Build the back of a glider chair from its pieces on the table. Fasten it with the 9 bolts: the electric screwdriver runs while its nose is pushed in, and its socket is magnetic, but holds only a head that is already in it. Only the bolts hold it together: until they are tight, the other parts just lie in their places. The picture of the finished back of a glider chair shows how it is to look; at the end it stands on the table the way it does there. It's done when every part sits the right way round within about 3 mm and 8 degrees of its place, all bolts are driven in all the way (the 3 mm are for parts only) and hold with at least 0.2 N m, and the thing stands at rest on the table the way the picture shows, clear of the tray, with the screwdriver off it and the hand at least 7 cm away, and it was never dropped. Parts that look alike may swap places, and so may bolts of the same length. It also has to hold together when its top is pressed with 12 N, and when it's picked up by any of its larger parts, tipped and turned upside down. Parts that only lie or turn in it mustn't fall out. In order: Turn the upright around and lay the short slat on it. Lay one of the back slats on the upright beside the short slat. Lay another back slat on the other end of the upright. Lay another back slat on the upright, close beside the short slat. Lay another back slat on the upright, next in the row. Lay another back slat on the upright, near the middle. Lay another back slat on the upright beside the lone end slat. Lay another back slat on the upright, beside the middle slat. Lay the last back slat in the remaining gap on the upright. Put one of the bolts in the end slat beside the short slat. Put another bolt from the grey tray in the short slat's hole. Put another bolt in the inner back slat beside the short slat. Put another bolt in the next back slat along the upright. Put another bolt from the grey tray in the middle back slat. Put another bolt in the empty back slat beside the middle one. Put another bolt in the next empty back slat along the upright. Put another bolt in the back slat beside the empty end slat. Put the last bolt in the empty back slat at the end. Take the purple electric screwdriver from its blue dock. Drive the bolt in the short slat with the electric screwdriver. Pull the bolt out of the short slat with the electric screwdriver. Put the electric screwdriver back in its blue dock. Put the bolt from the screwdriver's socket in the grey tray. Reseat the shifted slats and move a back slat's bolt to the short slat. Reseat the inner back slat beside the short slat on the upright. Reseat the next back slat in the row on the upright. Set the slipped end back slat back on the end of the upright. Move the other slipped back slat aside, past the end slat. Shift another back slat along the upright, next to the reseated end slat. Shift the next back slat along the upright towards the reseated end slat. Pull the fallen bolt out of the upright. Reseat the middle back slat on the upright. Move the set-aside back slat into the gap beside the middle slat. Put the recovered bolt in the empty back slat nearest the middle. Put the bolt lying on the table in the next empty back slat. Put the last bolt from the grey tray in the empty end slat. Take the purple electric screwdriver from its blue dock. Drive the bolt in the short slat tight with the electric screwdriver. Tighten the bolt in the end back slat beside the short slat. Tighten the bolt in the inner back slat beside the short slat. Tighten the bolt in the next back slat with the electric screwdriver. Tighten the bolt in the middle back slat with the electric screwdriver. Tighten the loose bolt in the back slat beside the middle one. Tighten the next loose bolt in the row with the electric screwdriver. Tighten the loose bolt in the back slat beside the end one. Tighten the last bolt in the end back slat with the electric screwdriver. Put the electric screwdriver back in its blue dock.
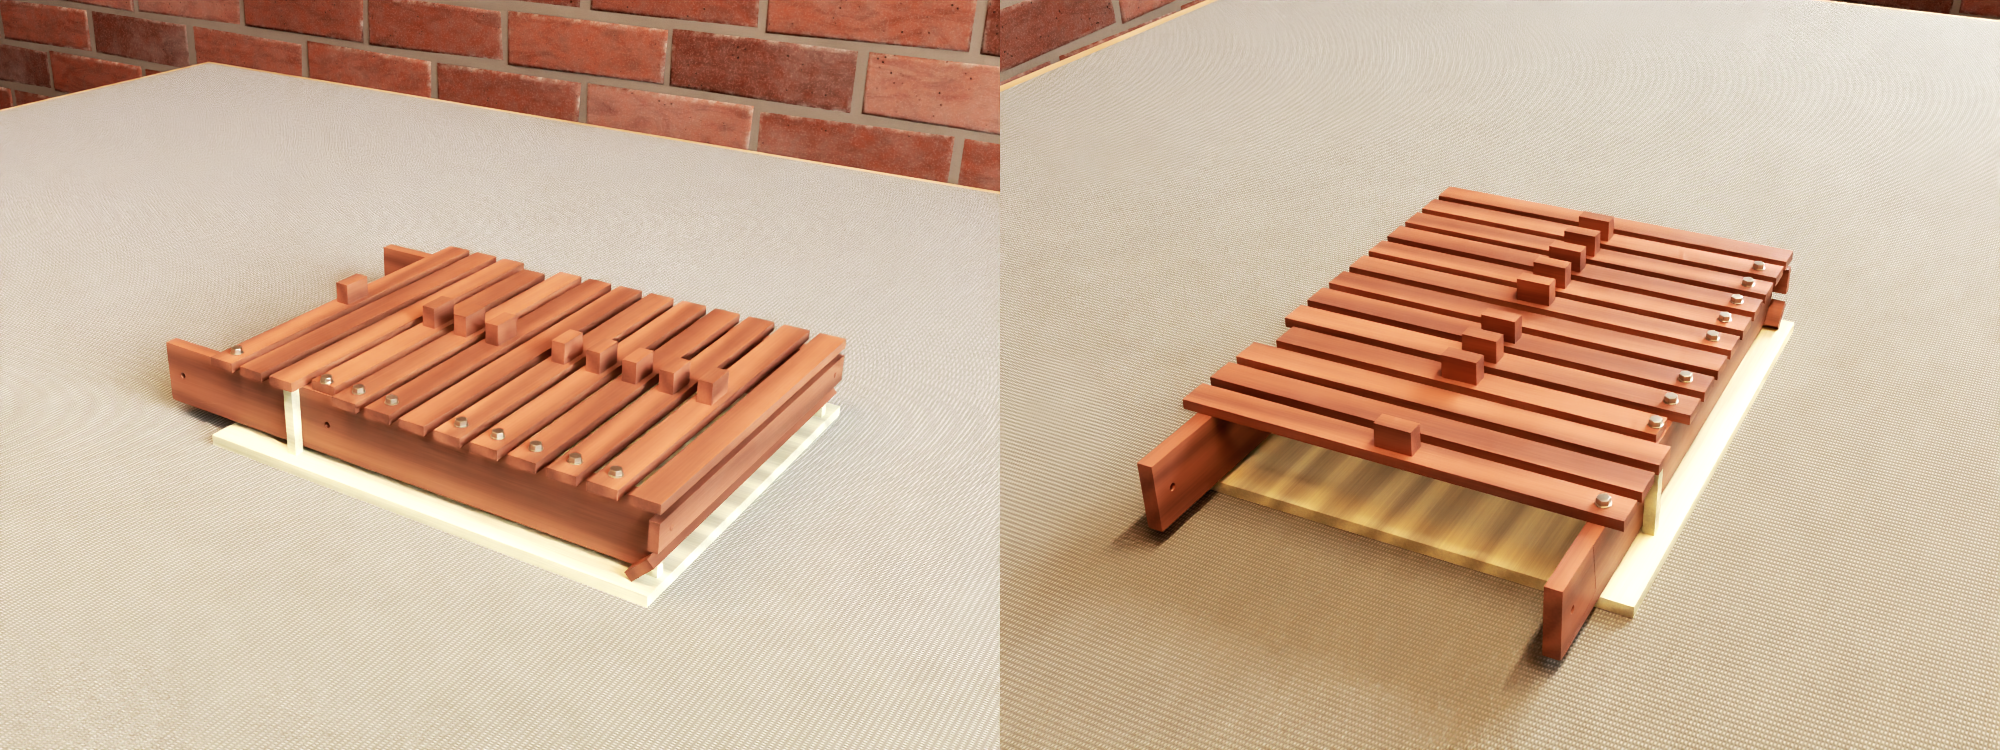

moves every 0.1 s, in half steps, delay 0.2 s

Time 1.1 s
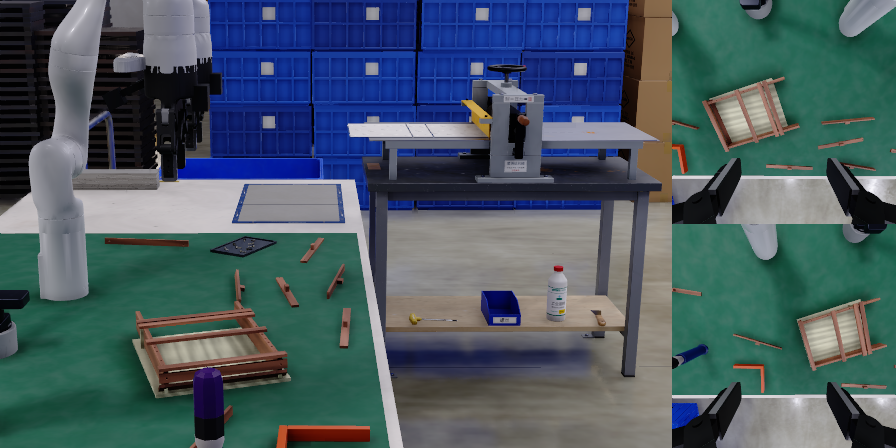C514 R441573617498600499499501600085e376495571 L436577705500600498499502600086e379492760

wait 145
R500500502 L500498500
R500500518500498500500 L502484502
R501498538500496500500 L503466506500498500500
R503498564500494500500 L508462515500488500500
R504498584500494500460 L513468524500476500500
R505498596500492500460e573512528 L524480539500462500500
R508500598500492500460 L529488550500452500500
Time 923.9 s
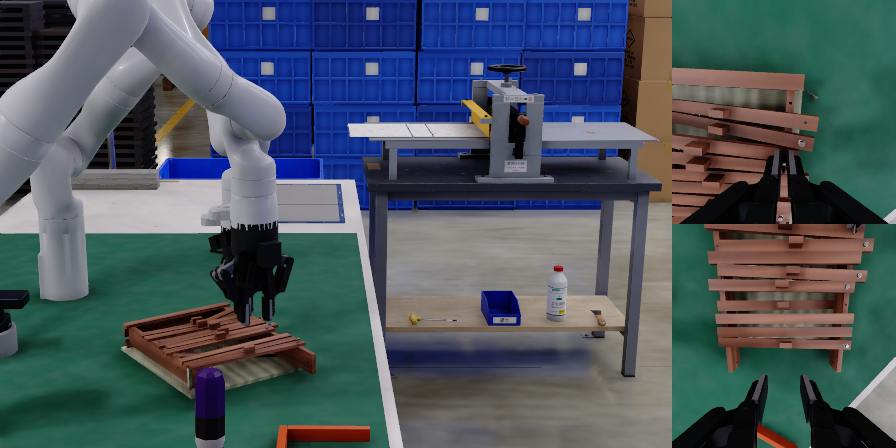C514 R468635642498600501581501558036e424511593 L458651695498600499578502562006e427518743

L518472512
L527480520
L534490524
L531492522
L523496517
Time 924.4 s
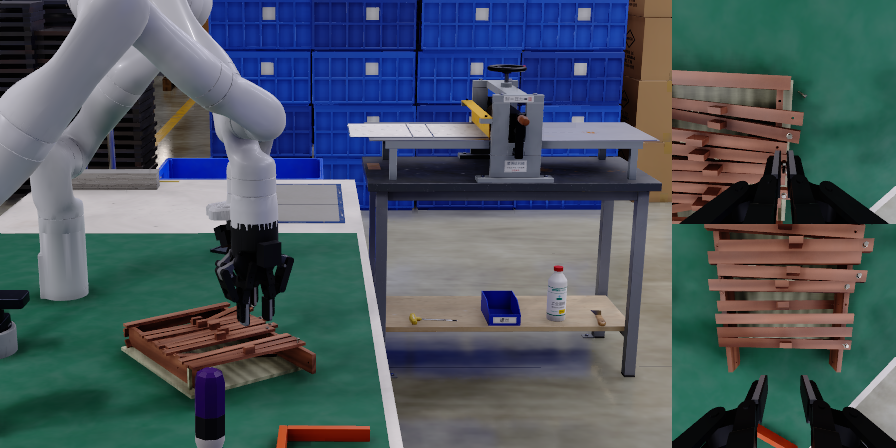C514 R468635642498600501581501558036e424511593 L461646697499600499578502562006e426516747

L516496514
L507500507
hold
hold
hold
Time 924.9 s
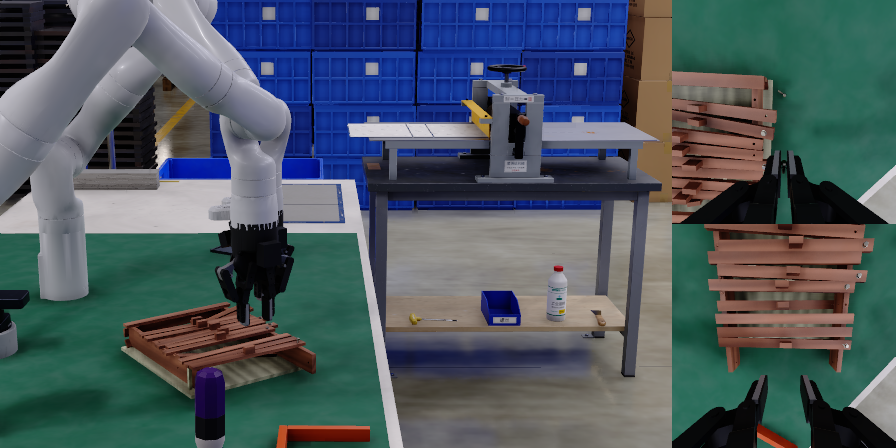C514 R468635642498600501581501558036e424511593 L467645701498600499578502562006e428517750

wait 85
L500496500
L502478498500498500500
L507462491499492504500
L520464471492474517500e530526512
L532474453488458530500e571564520
L535478447487450538500e589590528
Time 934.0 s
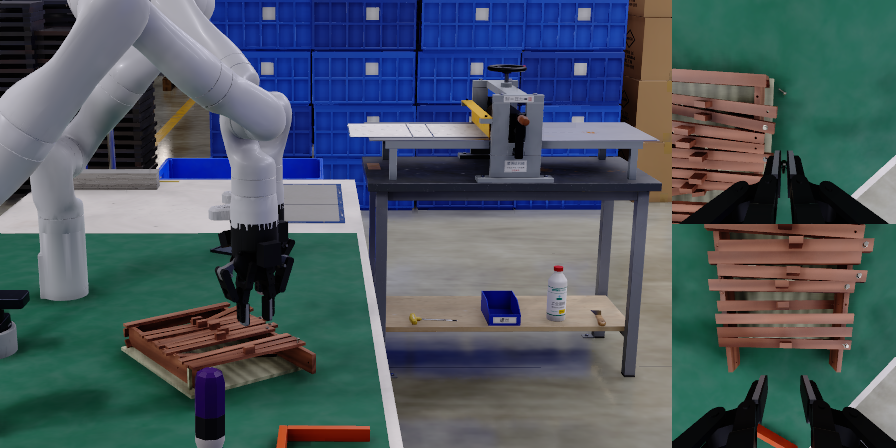C514 R468635642498600501581501558036e424511593 L468640700498600498577503564006e427516751

L533474449489448538500e585596529
L530476457489448538500e577600530
L527476462489450540500e568600527
L526478466490450542500e560602526
L522478469490450542500e552600523
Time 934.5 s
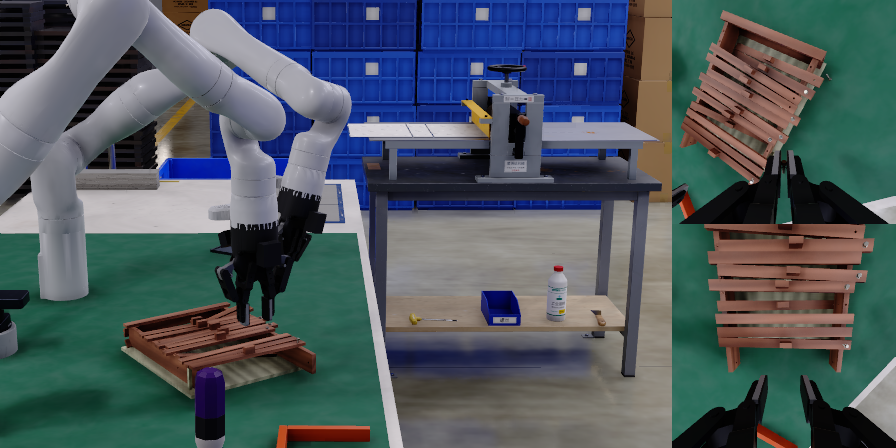C514 R468635642498600501581501558036e424511593 L476633688472594482538528588006e446536757

L518480473490450542500e544598526
L517484479492452544500e537596531
L514490488492454546500e532596538
L509494495490454548500e523590549
L508500503490454548500e517590562
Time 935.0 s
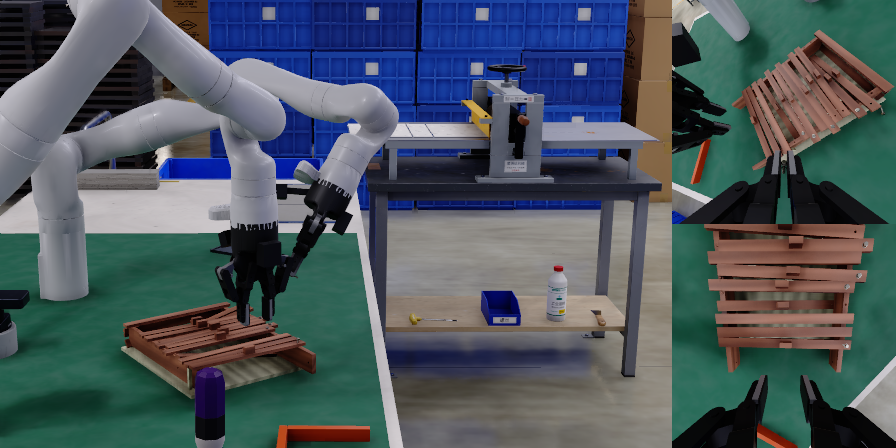C514 R468635642498600501581501558036e424511593 L481627681455580460489540591006e458561763

R499500504498500502500 L507506509491456550500e512598573
R491500519497500505500 L506512517491460550500e503604580
R479500539495498509500 L508518527489460550500e494610590
R466502561492498513500 L505522540489462552500e483610595
R456510573490498516494 L504528546489464550500
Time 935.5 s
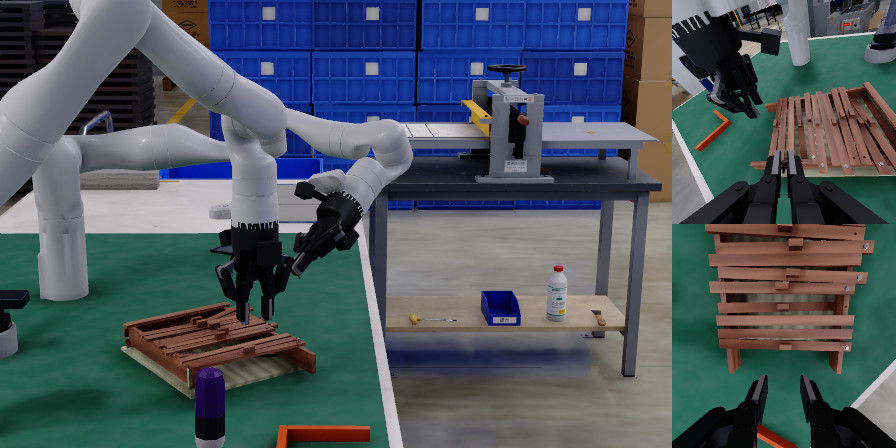C514 R467635643496600500581503558036e425512595 L483627681447552433435527571006e462585779

R459526566490498514500 L504530546488470546500e469596581
R470540547489498512500 L504528540489476538500e468592561
R482540529491498511500 L502522530493484525500
R489532520 L501514520496492515500e481544523
R495520507498500502500 L499508510499498508500
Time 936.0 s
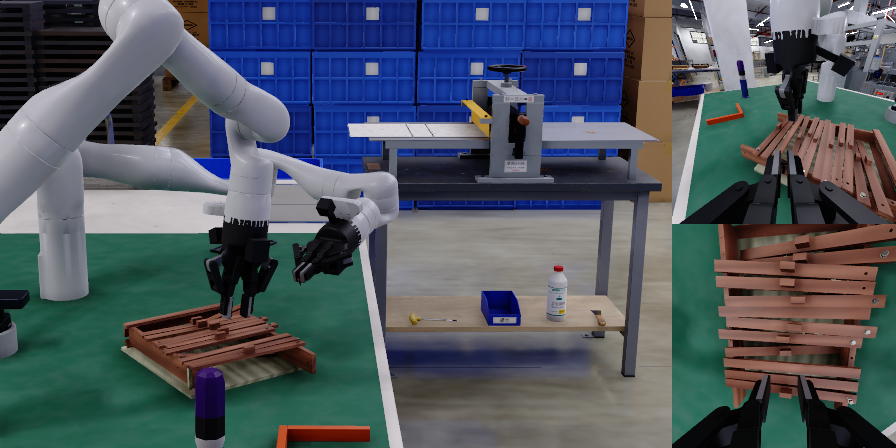C514 R458640659485598491579518559030e433519610 L484634692454523414412498547006e456612801

L499508504
R502502500 L500502500500500500500
hold
L500502500
hold
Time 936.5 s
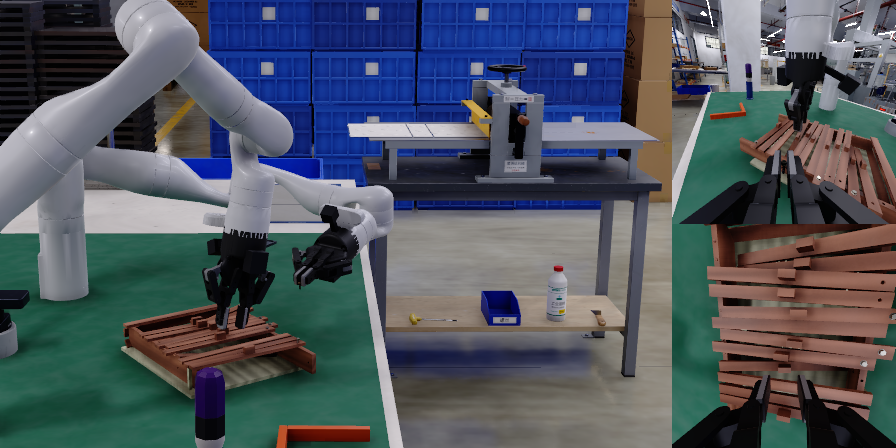C514 R456644661482598489578522559030e436523614 L485636695456518412410493543006e453618804

hold
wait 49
R498506498
R497518496
R495528495
R495534497
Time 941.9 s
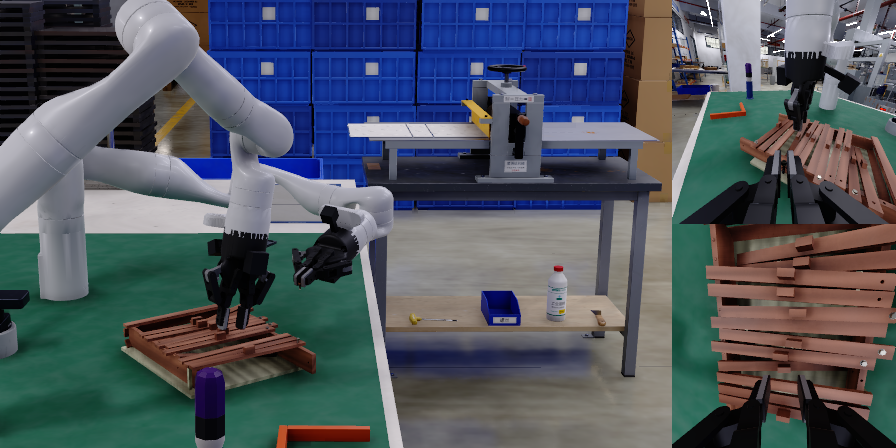C514 R456645661482598489578521559030e436523614 L485637695456518412410493543006e453618804

R494532499
R494528497
R495520497
hold
R500504500
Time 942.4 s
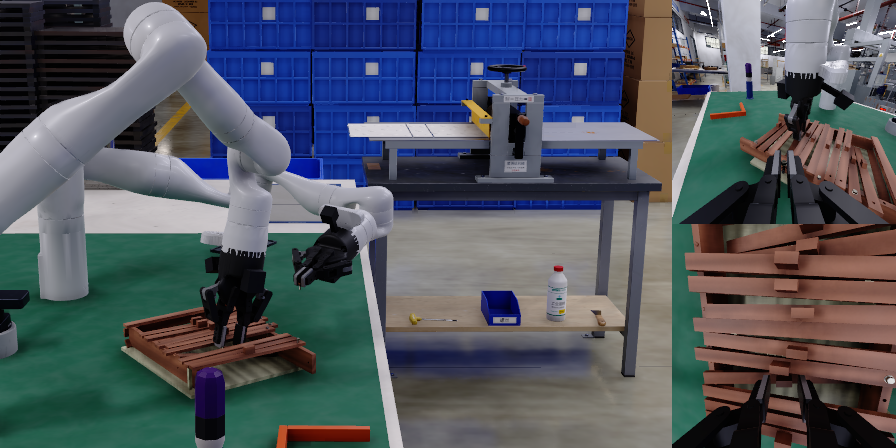C514 R455652660481598489578522559030e439526615 L484637695456518412410493543006e453618804

hold
R500500498500500500482
hold
hold
hold
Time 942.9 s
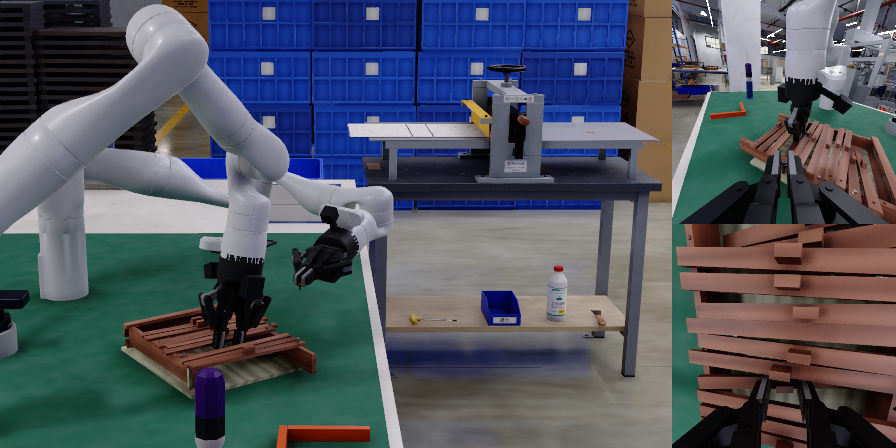C514 R454655660481598489578522559030e439527615 L485637695456518412410493543006e453618804

hold
hold
hold
hold
hold
hold
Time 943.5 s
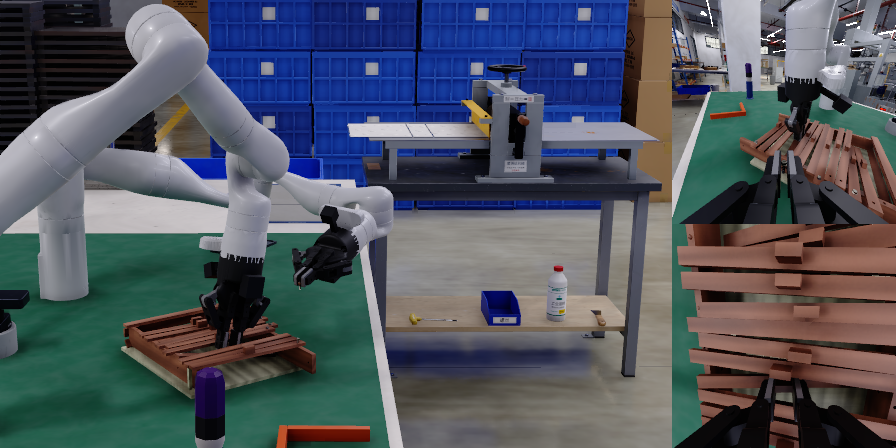C514 R454654660481598489578521559017e439527615 L485637695456518412410493543006e453618804

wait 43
R498498498
R496496499
R495496497
R497494496
R498490498502500498500
R498486500503502495500
R498486500503502494500
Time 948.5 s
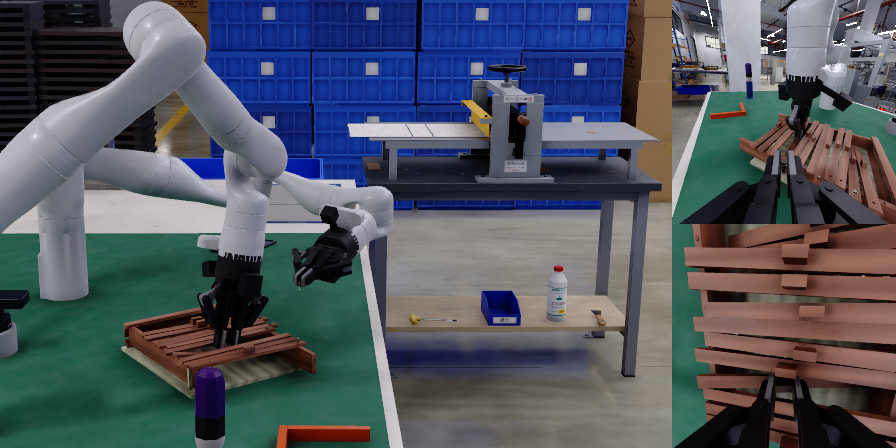C514 R454653659482598489578521559017e439526614 L485637695456518412410493543006e453618804

R500484498505502493500
R497484496507502491500
R498484498507502491500
R496484501507500491500
R500484498507500491500
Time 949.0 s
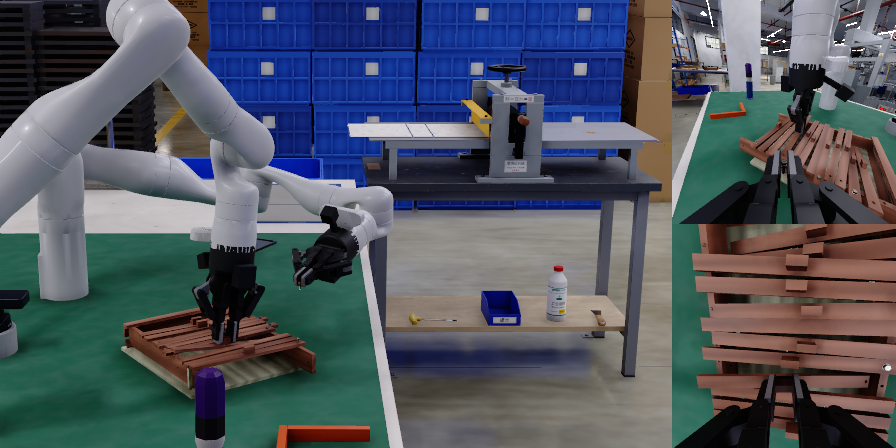C514 R453650659487599493580514558017e434520611 L485637695456518412410493543006e453618804

R502486498507502491500
R502490500505502493500
R505492503505500493500
R509494505503500495500
R509496505
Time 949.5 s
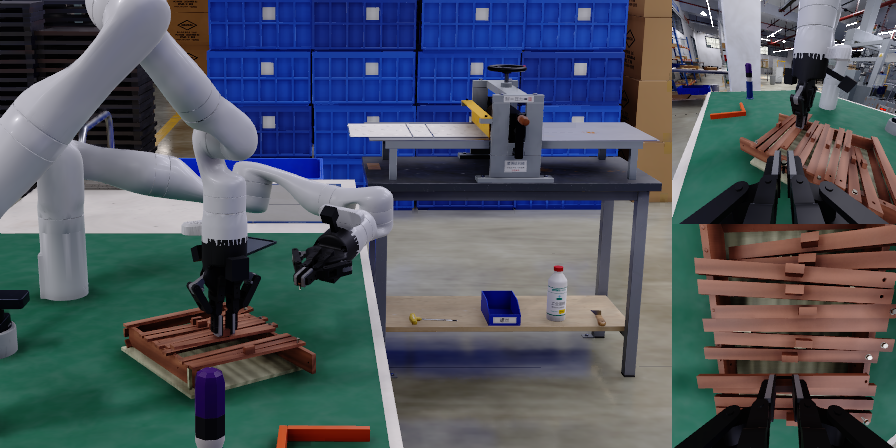C514 R453646659496600499581504558017e428514608 L485637695456518412410493543006e453618804

R507496505502500498500
R503498504
hold
hold
hold
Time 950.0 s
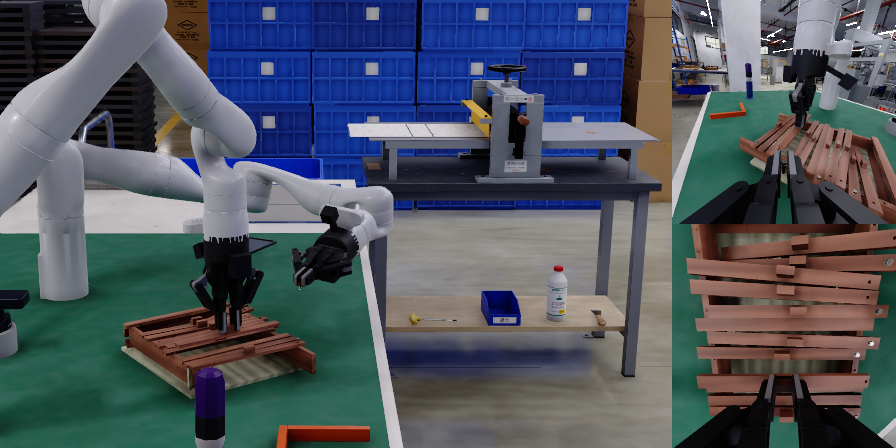C514 R455645660498600501581501558017e427513607 L485637695456518412410493543006e453618804

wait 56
R500504502
R500512502
R500518502500500498500
R500516500
R500514500
R500512500
R500508502
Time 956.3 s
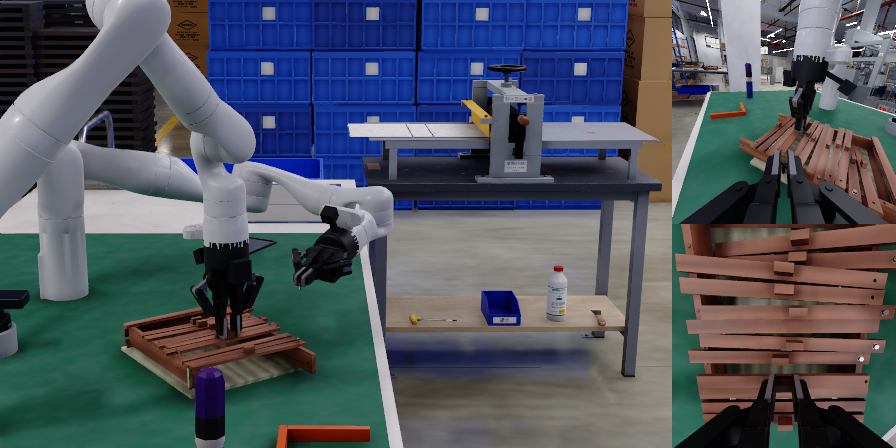C514 R455648660499600501581500558017e428514609 L485637695456518412410493543006e453618804

R500504500
hold
hold
R500500500
hold
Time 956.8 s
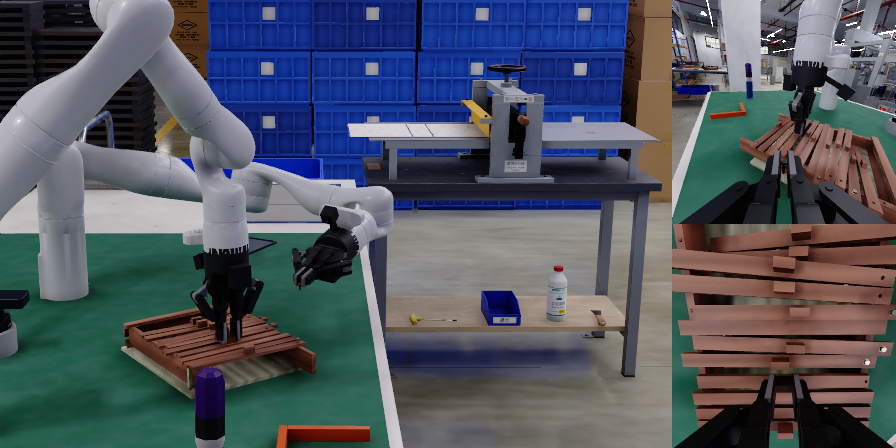C514 R455650660499600501581500558017e429515610 L485637695456518412410493543006e453618804

hold
hold
hold
hold
hold
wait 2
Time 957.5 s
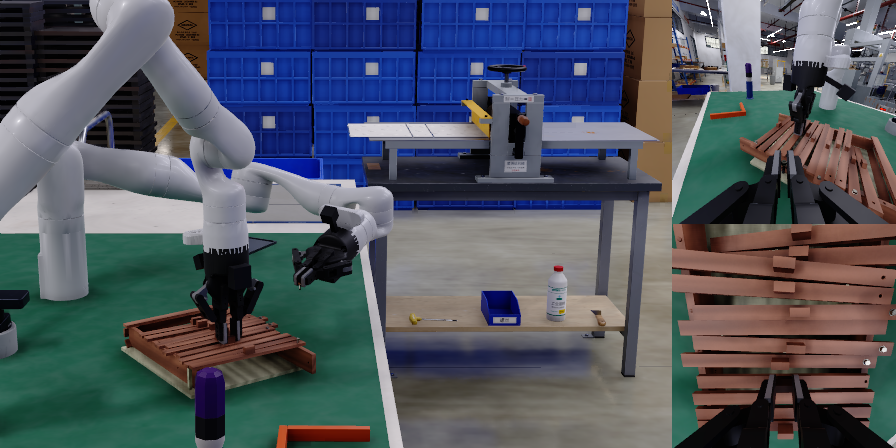C514 R455650660499600501582500558017e429515610 L485637695456518412410493543006e453618804

hold
hold
hold
hold
hold
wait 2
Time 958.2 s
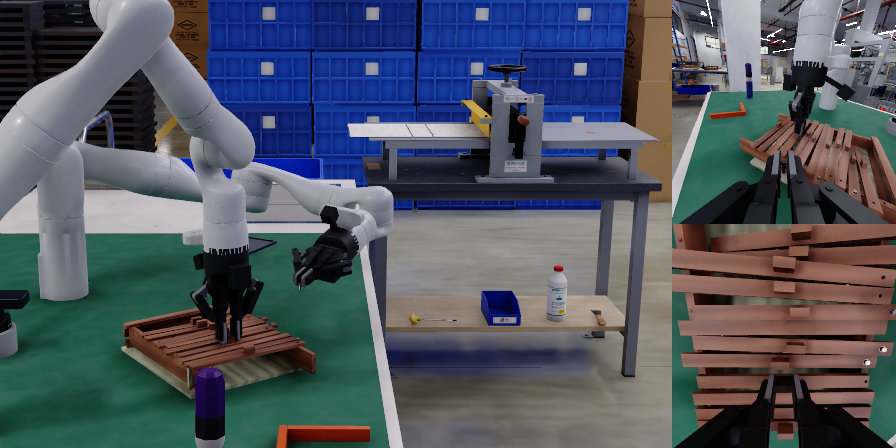C514 R455650660499600501582500558017e429515610 L485637695456518412410493543006e453618804

hold
hold
hold
hold
hold
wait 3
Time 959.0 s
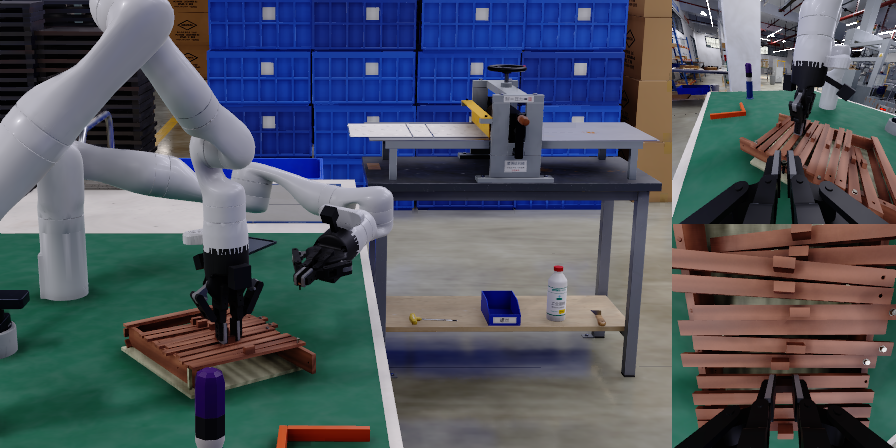C514 R455650660499600501582500558017e429515610 L485637695456518412410493543006e453618804

hold
hold
hold
hold
hold
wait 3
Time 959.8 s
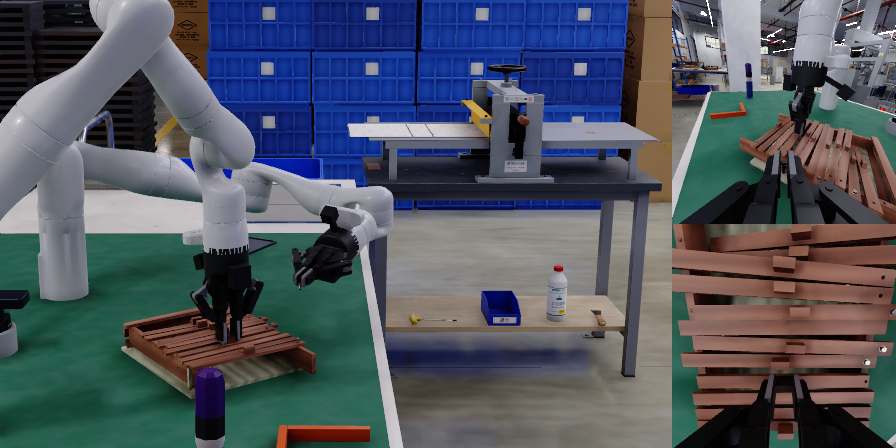C514 R455650660499600501582500558017e429515610 L485637695456518412410493543006e453618804

hold
hold
hold
hold
hold
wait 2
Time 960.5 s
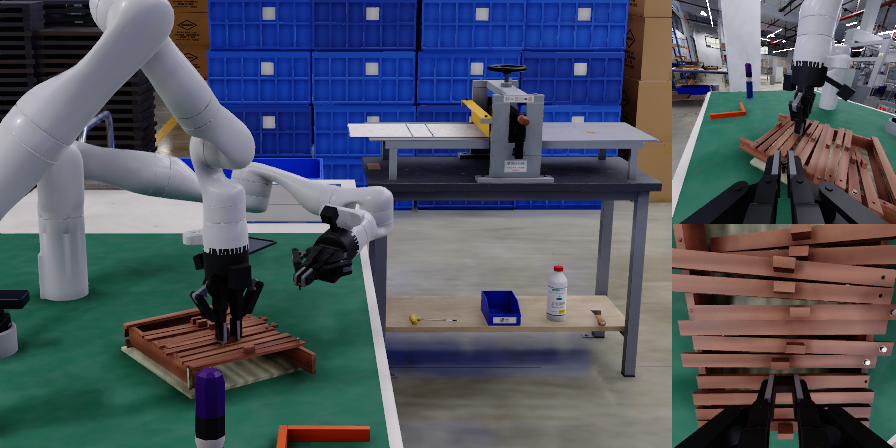C514 R455650660499600501582500558017e429515610 L485637695456518412410493543006e453618804

hold
hold
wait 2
R500500500500500500514
R500500500500500500511
hold
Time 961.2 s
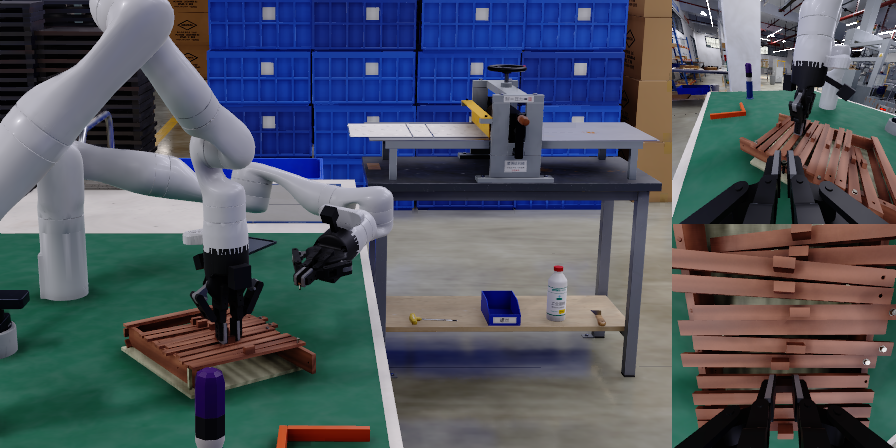C514 R455650660499600501582500558017e429515610 L485637695456518412410493543006e453618804

hold
R500500500500500500509
R500488500
R502470498
R514456484
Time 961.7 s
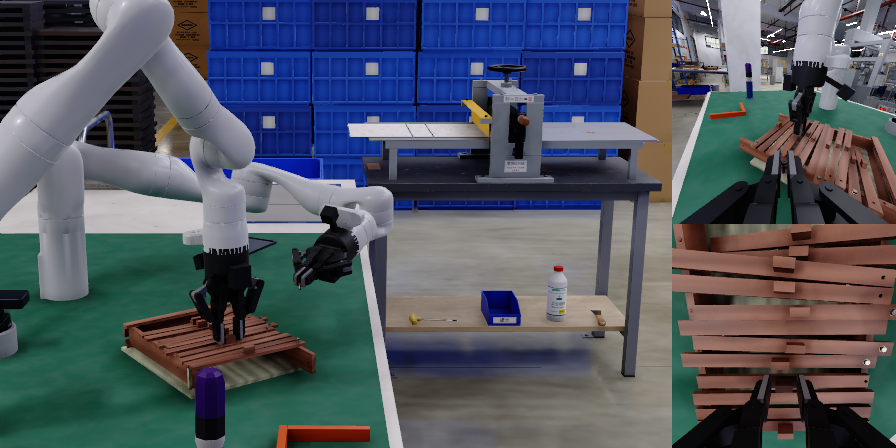C514 R455650660499600501582500558028e429515610 L485637695456518412410493543006e453618804

R527456464500500502500
R536470455
R534488453
R527500462498500502500
R520502471498500502500
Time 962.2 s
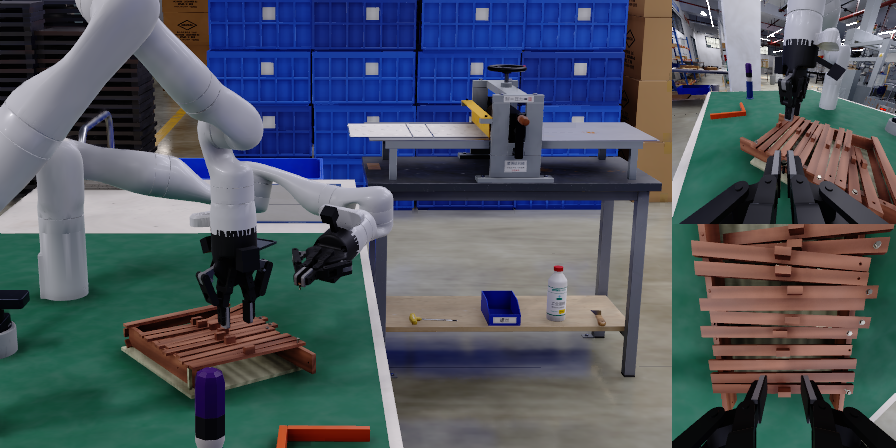C514 R459641654499600501581500558037e425512602 L485637695456518412410493543006e453618804

R512502484
R507500489
hold
hold
hold
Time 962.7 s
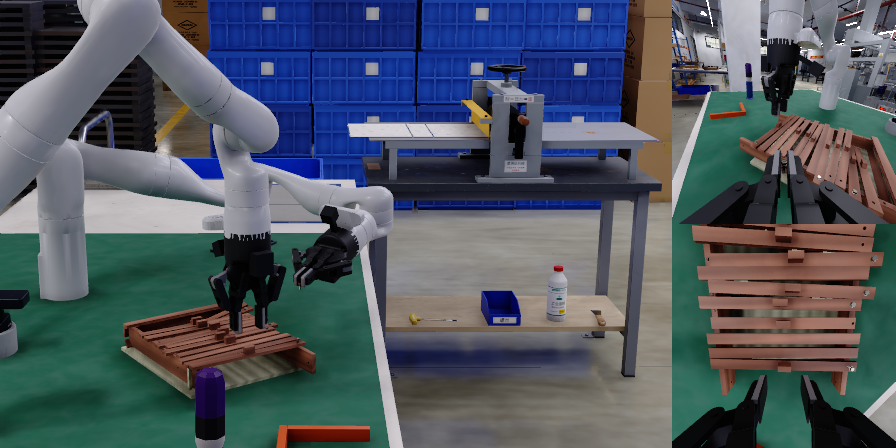C514 R464641647497600501581502558037e427513598 L484637695456518412410493543006e453618804

R500500500
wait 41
R500502500
R498512500
R498524502500502500500
R498532502500504500500
R500532502500504500500
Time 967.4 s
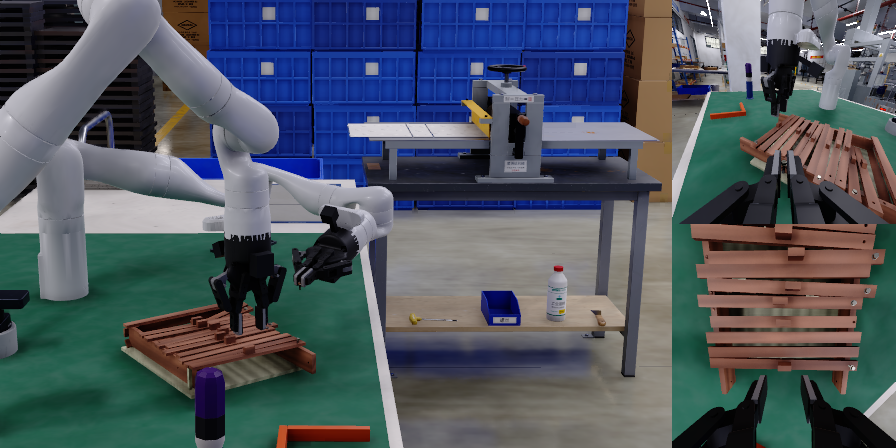C514 R464641647498600500581502558037e427513598 L485637695456518412410493543006e453618804

R498528500
R498518502
R500510500
R502506498
R502502500
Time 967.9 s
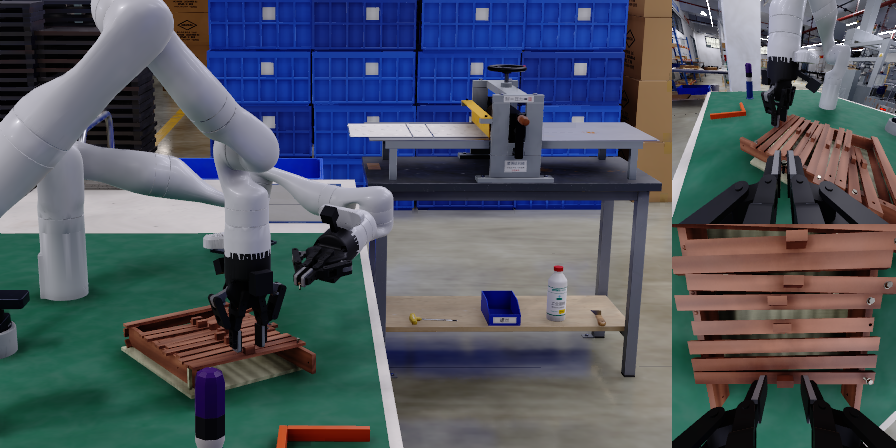C514 R464649648497600500583502556037e431516600 L485637695456518412410493543006e453618804

hold
R500500500500500500475
hold
hold
hold
hold
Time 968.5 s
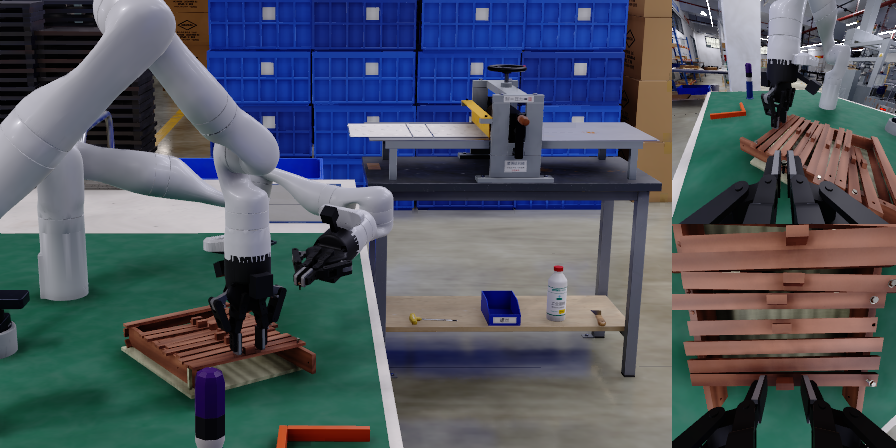C514 R464650647497600500583502556031e431517600 L485637695456518412410493543006e453618804

hold
hold
hold
hold
hold
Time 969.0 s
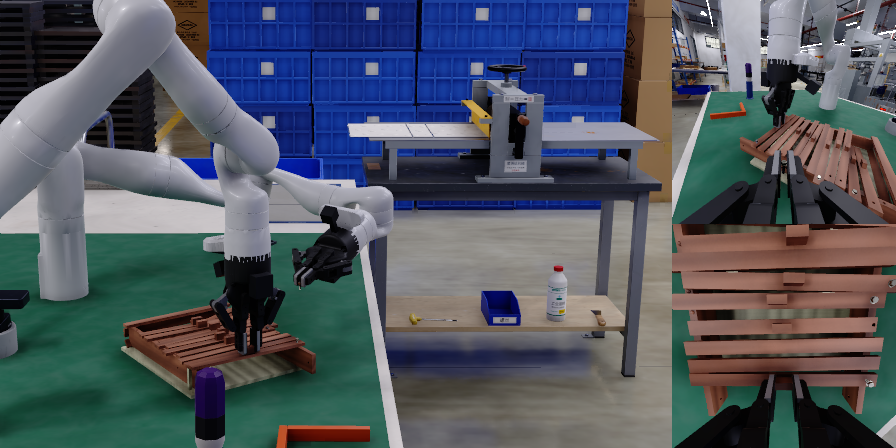C514 R464650647497600500583502556017e431517600 L485637695456518412410493543006e453618804

hold
hold
hold
hold
hold
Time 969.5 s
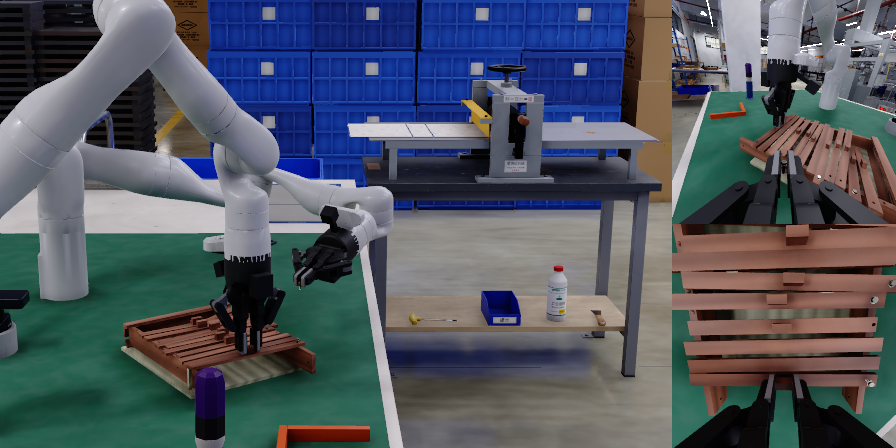C514 R464650647497600500583502556017e431517600 L485637695456518412410493543006e453618804

hold
hold
hold
hold
hold
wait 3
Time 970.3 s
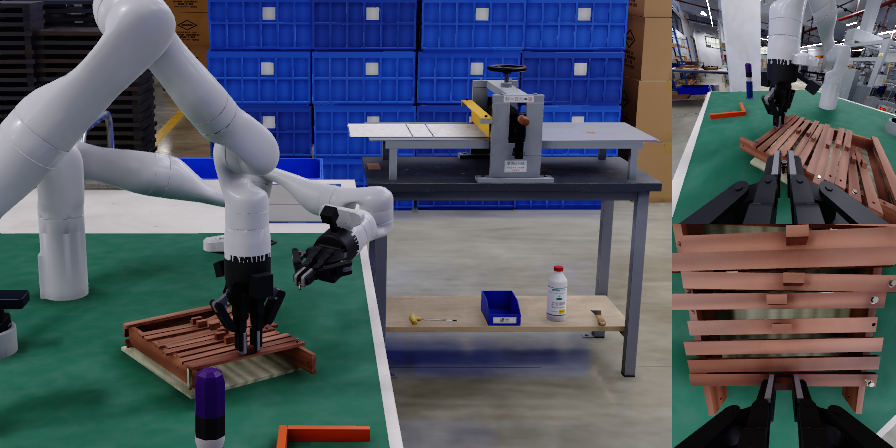C514 R464650647497600500583502556017e431517600 L485637695456518412410493543006e453618804

hold
hold
hold
hold
hold
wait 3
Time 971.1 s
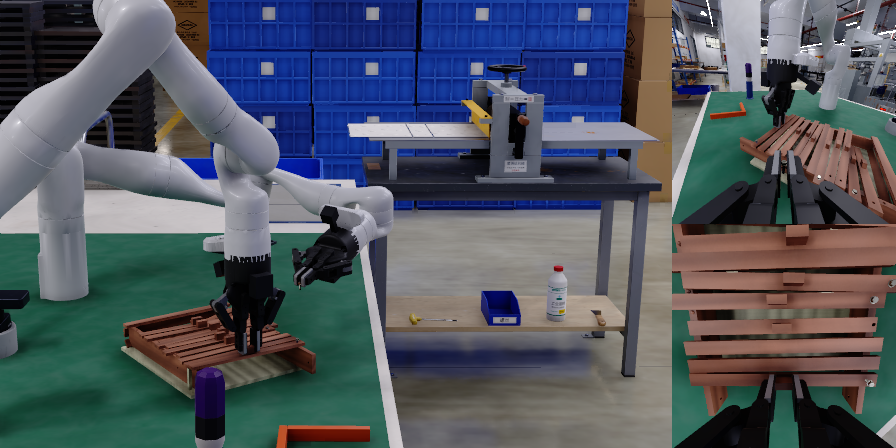C514 R464650647497600500583502556017e431517600 L485637695456518412410493543006e453618804

hold
hold
hold
hold
hold
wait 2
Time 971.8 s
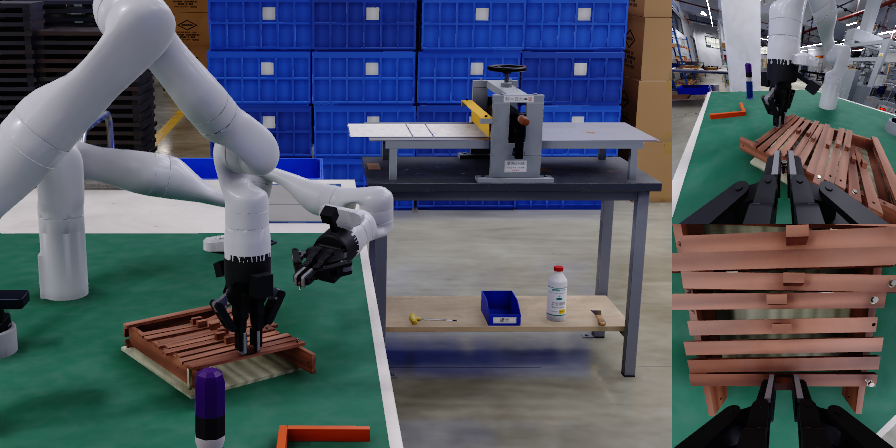C514 R464650647497600500583502556017e431517600 L485637695456518412410493543006e453618804

hold
hold
hold
hold
hold
hold
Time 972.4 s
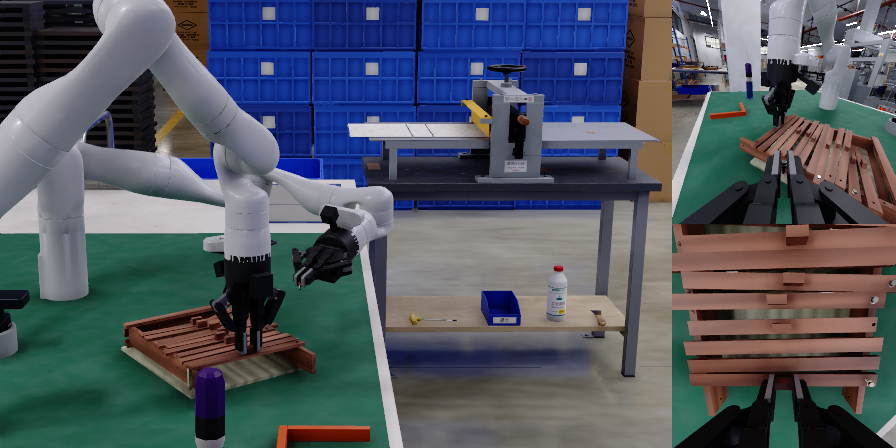C514 R464650647497600500583502556017e431517600 L485637695456518412410493543006e453618804

hold
hold
hold
hold
R500494500
R502486500502498500500
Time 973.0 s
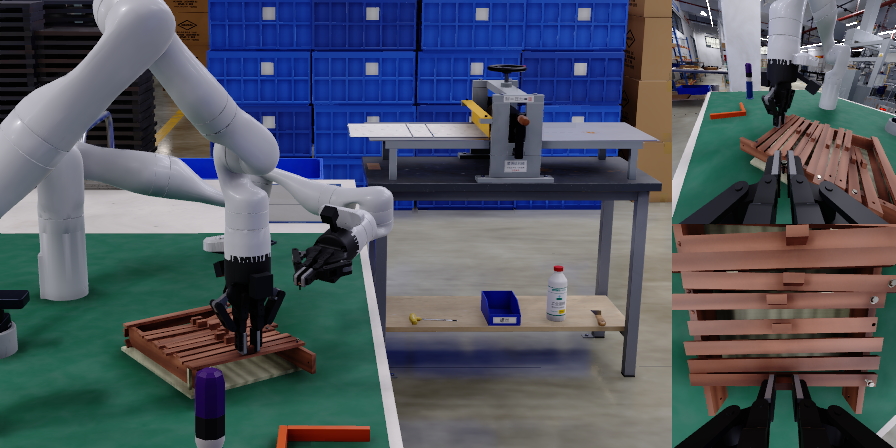C514 R464650647497600500583502556017e431517600 L485637695456518412410493543006e453618804

R504490497
R501504496502496502500
R500510498
R500510498
hold
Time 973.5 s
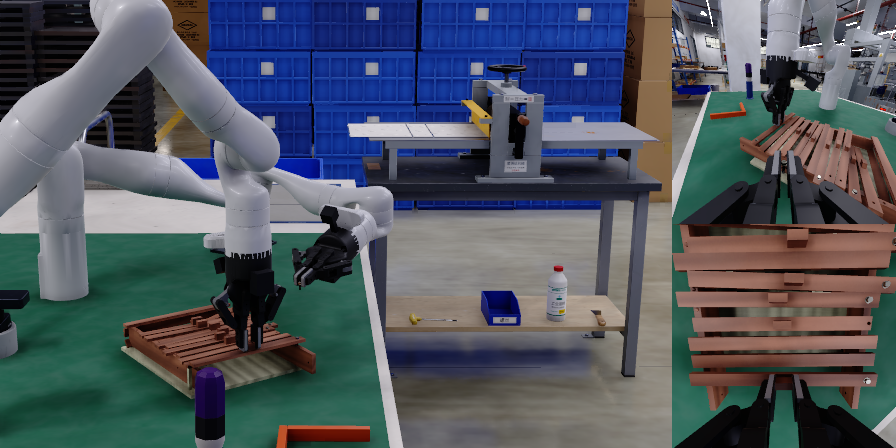C514 R464648647497600502582502558017e431516599 L485637695456518412410493543006e453618804

R498506500
hold
R500502500
hold
hold
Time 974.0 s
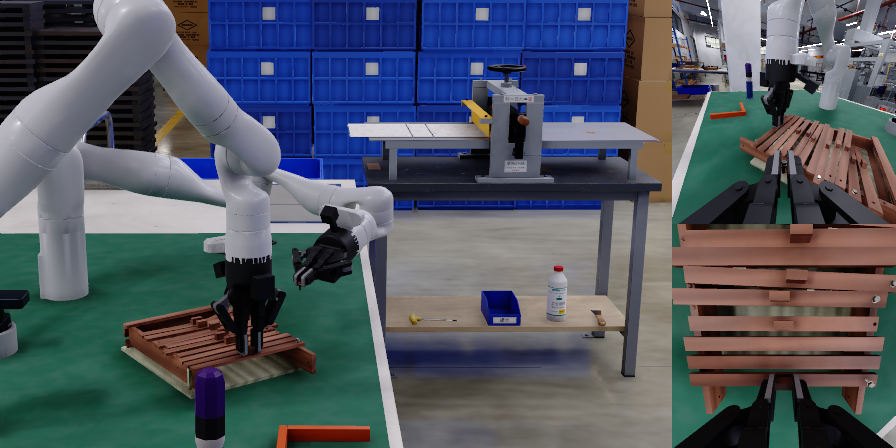C514 R464650647497600502581501558017e431517599 L485637695456518412410493543006e453618804

R500502500500500500500
hold
hold
hold
hold
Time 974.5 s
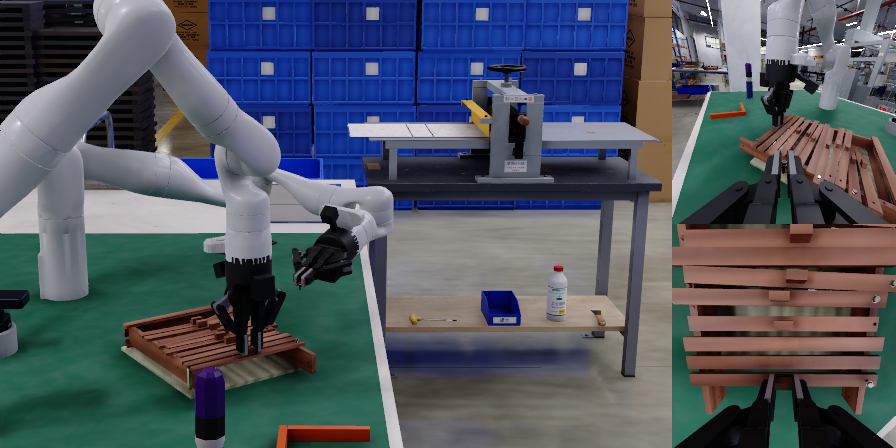C514 R464650647497600502581501558017e432517599 L485637695456518412410493543006e453618804

hold
hold
hold
hold
hold
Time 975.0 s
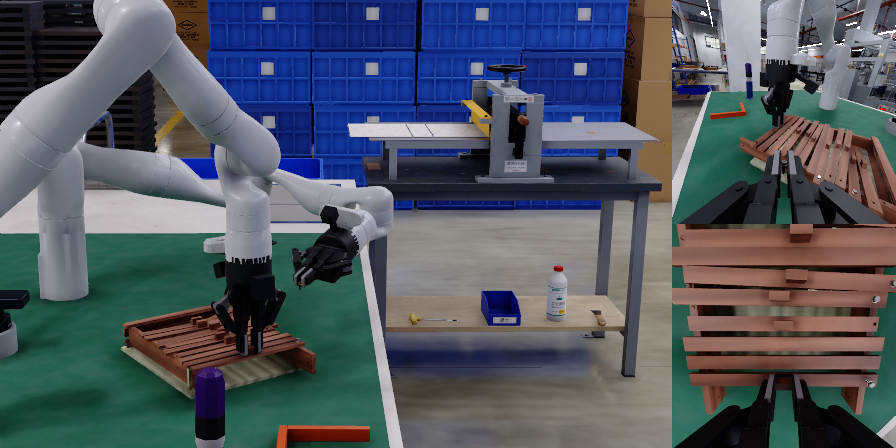C514 R464650647497600502581501558017e432517599 L485637695456518412410493543006e453618804

hold
hold
hold
hold
hold
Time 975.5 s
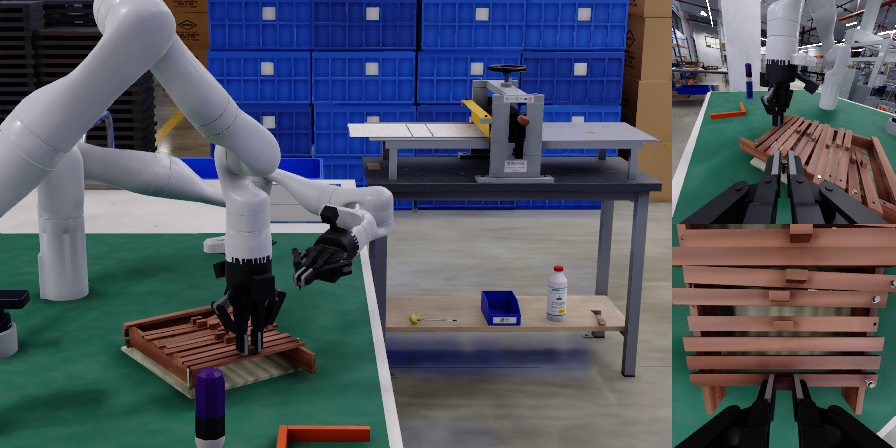C514 R464650647497600502581501558017e432517599 L485637695456518412410493543006e453618804

hold
hold
hold
hold
hold
